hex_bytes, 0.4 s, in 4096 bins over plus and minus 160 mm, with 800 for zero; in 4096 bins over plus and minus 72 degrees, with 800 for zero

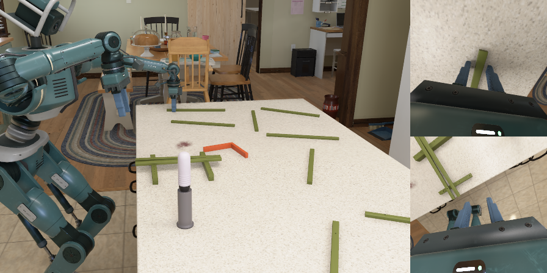R -248 359 1226, 17 99 -2, -10 0 -100, 36. L -163 608 2114, 0 100 -1, 0 1 100, 36. Base. Camera 622, 0 34 94, 100 0 0

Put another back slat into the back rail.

800800800800800800AB37FD7F67F8800800800FFF800800800
